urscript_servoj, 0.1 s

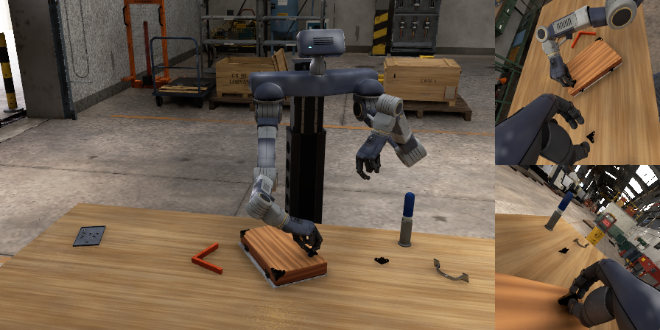R joints 13 53 1 40 53 -96 -90, 604 -165 87, 3 29 -96, 16 94 29, 6, tips 16 38 123, 23 59 125, 6 59 124, -11 43 56, -22 42 51. L joints 11 74 -38 80 63 -115 -23, 499 72 300, -6 29 -95, -29 91 30, 29, tips 15 -25 124, 24 -68 126, 7 -69 125, -10 -40 66, -21 -39 60. Torso joints 557. Base. Camera 2039 -572 946, -93 13 -35, 14 99 -1
servoj([0.2303, 0.9208, 0.0255, 0.6983, 0.9292, -1.6727, -1.5720]) # right
rq_move(238) # right
set_thumb([0.016, 0.038, 0.123]) # right
set_index([0.023, 0.059, 0.125]) # right
set_middle([0.006, 0.059, 0.124]) # right
set_ring([-0.011, 0.043, 0.056]) # right
set_little([-0.022, 0.042, 0.051]) # right
servoj([0.2004, 1.2831, -0.6567, 1.3923, 1.0978, -2.0150, -0.4010]) # left
rq_move(179) # left
set_thumb([0.015, -0.025, 0.124]) # left
set_index([0.024, -0.068, 0.126]) # left
set_middle([0.007, -0.069, 0.125]) # left
set_ring([-0.010, -0.040, 0.066]) # left
set_little([-0.021, -0.039, 0.060]) # left
set_torso([0.557])
set_base([0.000, 0.000, 0.0000])

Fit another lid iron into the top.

servoj([0.2297, 0.9173, 0.0229, 0.7085, 0.9256, -1.6721, -1.5698]) # right
rq_move(255) # right
set_thumb([0.016, 0.041, 0.122]) # right
set_index([0.023, 0.058, 0.124]) # right
set_middle([0.006, 0.057, 0.124]) # right
set_ring([-0.010, 0.043, 0.056]) # right
set_little([-0.021, 0.041, 0.052]) # right
set_base([0.000, 0.000, 0.0004])
